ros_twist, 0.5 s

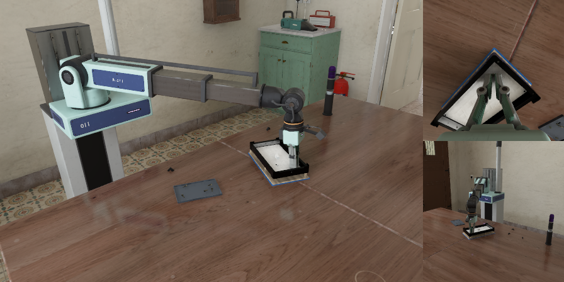R 740 435 45, 7 2 -100, 36 -93 0, 6. Base. Camera 1393 -404 658, -72 53 -44, 62 79 -5

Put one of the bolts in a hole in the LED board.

twist: {linear: {x: -0.002, y: -0.001, z: 0.002}, angular: {x: 0.00, y: 0.00, z: 0.00}}
gripper: {position: 0.013}
cmd_vel: {linear: {x: 0.000, y: 0.000}, angular: {z: 0.000}}
